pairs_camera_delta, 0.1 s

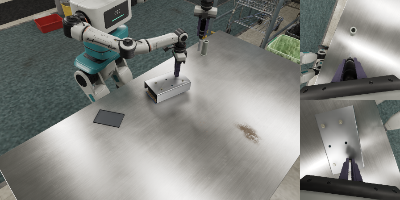R 162 -160 1447, -1 71 70, -17 -69 70, 9. L 324 -417 1493, -1 71 70, 97 17 -16, 30. Base. Camera 1745, 1 -71 -70

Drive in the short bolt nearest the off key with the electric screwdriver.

R: position x=+0 y=-1 z=+0 rotation rx=+0.1 ry=+0.1 rz=+0.0 grip=-9 | L: position x=+0 y=-1 z=-1 grip=-16 | base forward=+0 left=+0 turn_left=+0.0
